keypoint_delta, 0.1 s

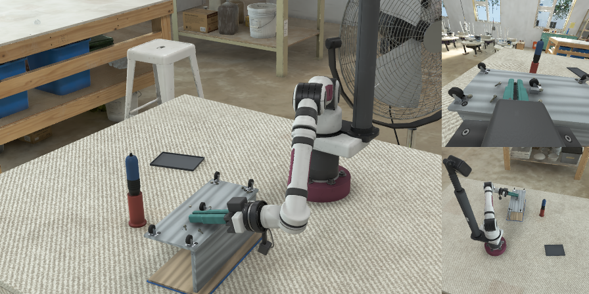R -80 750 1293, -86 24 45, 47 -1 88, 7. Camera 887, -1 41 91, 100 3 0

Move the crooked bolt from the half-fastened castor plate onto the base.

R500500500498500496502500504
